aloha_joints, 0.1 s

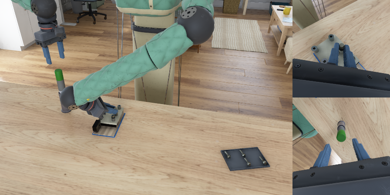R joints 84 63 -105 131 -106 77 0, 557 -268 265, 0 0 -100, 94 -34 0, 56. L joints 71 9 -115 78 106 -103 22, 585 -21 66, -62 49 -61, 71 68 -17, 13. Torso joints 855. Base. Camera 1413 334 721, -81 -21 -55, -24 97 0
[1.247, 0.151, -2.006, 1.365, 1.843, -1.792, 0.384, 0.12, 1.460, 1.095, -1.826, 2.278, -1.852, 1.337, 0.002, 0.51, 0.855, 0.000, 0.000, 0.000]

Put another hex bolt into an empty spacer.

[1.246, 0.152, -2.007, 1.366, 1.843, -1.793, 0.384, 0.26, 1.460, 1.095, -1.826, 2.278, -1.852, 1.337, 0.002, 0.51, 0.855, 0.000, 0.000, 0.000]
